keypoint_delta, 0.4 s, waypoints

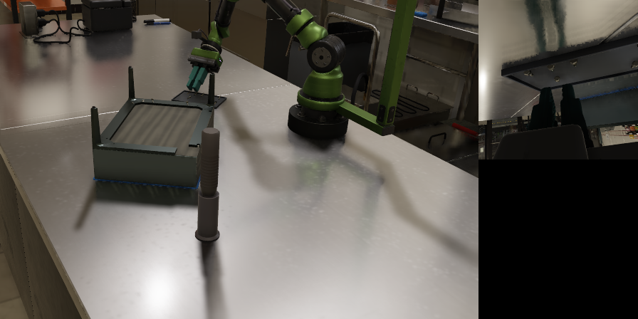R -113 566 1645, -34 68 -65, 89 0 -47, 11. Camera 604, 2 44 90, 100 -5 0

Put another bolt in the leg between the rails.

R491516484
